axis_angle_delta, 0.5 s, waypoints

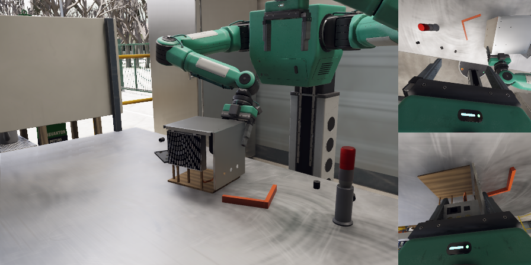R 498 70 126, 49 10 -86, -20 98 1, 81. L 496 269 428, 0 0 -100, 0 -100 0, 110. Camera 1343 864 438, -64 -73 -24, -75 67 -3

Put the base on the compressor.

right position: -0.1 -0.2 -0.2; rotation: -0.93 -0.38 0.05 0.3; gripper: 7.1
left position: 0.0 0.0 0.0; rotation: 0.73 0.66 -0.16 0.1
